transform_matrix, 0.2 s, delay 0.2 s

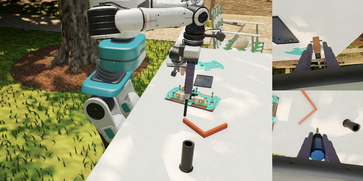R 400 -332 222, -1 0 -100, 0 -100 0, 28. L 321 213 56, 6 77 -64, -100 3 -6, 31. Base. Camera 451 -1186 658, -25 85 -47, 96 27 -1
right matrix: 1.000 -0.001 -0.007 0.400 -0.001 -1.000 -0.002 -0.332 -0.007 0.002 -1.000 0.222; gripper: 0.028
left matrix: 0.029 -0.998 0.064 0.321 -0.643 0.031 0.765 0.213 -0.765 -0.063 -0.640 0.056; gripper: 0.031
base: 0.000 0.000 0.000

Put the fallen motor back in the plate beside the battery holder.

right matrix: 1.000 -0.001 -0.006 0.399 -0.001 -1.000 -0.002 -0.331 -0.006 0.002 -1.000 0.223; gripper: 0.018
left matrix: 0.296 -0.937 0.186 0.342 -0.764 -0.115 0.635 0.182 -0.574 -0.330 -0.750 0.078; gripper: 0.000
